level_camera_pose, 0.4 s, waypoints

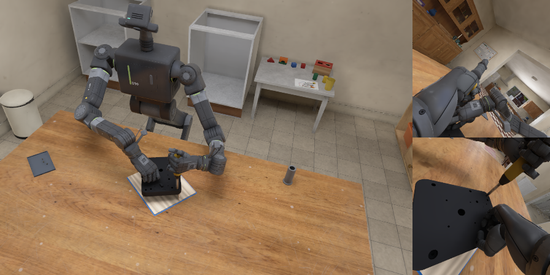R -177 1048 934, 2 100 -1, 86 -2 -51, 4, tips 17 33 106, 18 60 108, 6 44 74, -10 40 66, -21 39 59. L -103 854 911, -88 -12 47, 44 19 88, 0, tips 69 -93 79, 22 -35 68, 5 -29 61, -11 -25 56, -29 -44 71. Base. Camera 1126, 5 65 76, 100 -7 0
R456762483502600499586498449004t500500500i500500500m500500500r500500500l500500500 L474714478412488547544519588000t500500500i500500500m500500500r500500500l500500500 B500500500

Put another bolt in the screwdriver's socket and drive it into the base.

R456762483501600499586498449004t500500501i499501501r500500499 L475712478412489547544518588001t494497500i500499495m500497497r499496495l500501498
